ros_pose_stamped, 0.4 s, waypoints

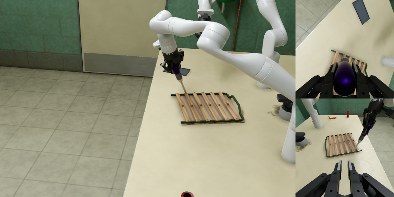R 437 -338 249, 0 83 -56, 100 0 0, 15. L 577 -73 183, -23 -44 -87, -71 -53 45, 36. Camera 543 1535 884, 9 -87 -48, -99 -12 3
right_pose: {position: {x: 0.4366, y: -0.3376, z: 0.2488}, orientation: {x: -0.623, y: -0.625, z: -0.333, w: 0.333}}
right_gripper: {position: 0.0150}
left_pose: {position: {x: 0.5767, y: -0.0726, z: 0.1835}, orientation: {x: 0.876, y: -0.410, z: -0.011, w: 0.254}}
left_gripper: {position: 0.0364}

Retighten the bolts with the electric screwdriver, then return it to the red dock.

right_pose: {position: {x: 0.4366, y: -0.3378, z: 0.2488}, orientation: {x: -0.623, y: -0.625, z: -0.333, w: 0.333}}
left_pose: {position: {x: 0.5837, y: -0.0688, z: 0.2194}, orientation: {x: 0.878, y: -0.410, z: -0.006, w: 0.246}}
left_gripper: {position: 0.0000}
